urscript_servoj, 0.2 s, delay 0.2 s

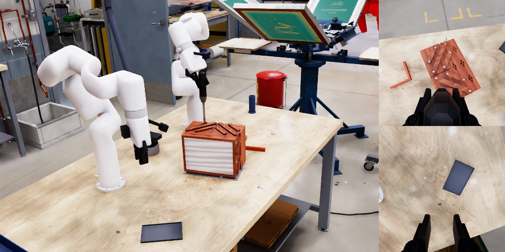R joints 21 -28 -33 129 -16 76 -67, 400 -450 289, 0 0 -100, 88 -47 0, 34. L joints 53 -41 6 134 -22 66 -125, 303 67 399, 53 -9 -84, -16 -99 1, 32. Camera 1299 -1315 907, -57 73 -39, 80 59 -7
servoj([0.3715, -0.4916, -0.5804, 2.2478, -0.2717, 1.3234, -1.1708]) # right
rq_move(156) # right
servoj([0.9294, -0.7163, 0.1019, 2.3344, -0.3838, 1.1578, -2.1855]) # left
rq_move(164) # left

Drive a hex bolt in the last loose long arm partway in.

servoj([0.9288, -0.7179, 0.1037, 2.3399, -0.3853, 1.1582, -2.1832]) # left
rq_move(255) # left
